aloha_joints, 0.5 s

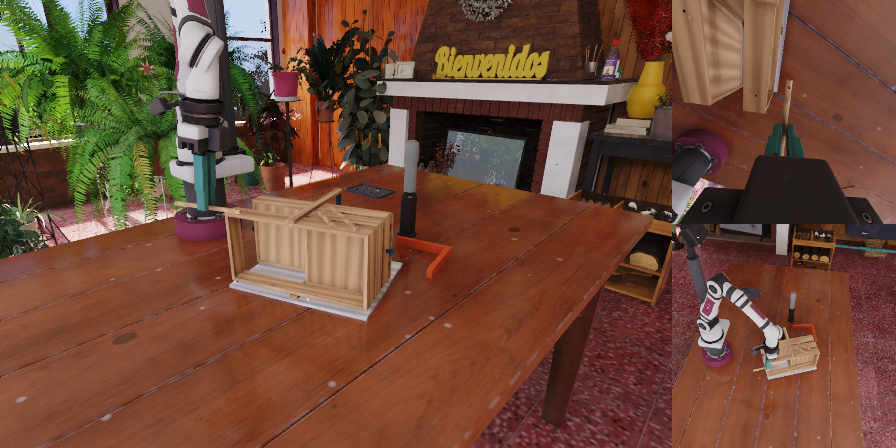R joints 22 18 108 -25 68 -63, 314 -148 181, -11 -5 -99, 43 -90 0, 6. Camera 954 -446 395, -67 65 -36, 69 72 -1
[0.380, 0.321, 1.889, -0.428, 1.189, -1.095, 0.08]

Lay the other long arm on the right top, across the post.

[0.198, 0.300, 1.868, -0.440, 1.217, -1.302, 0.00]
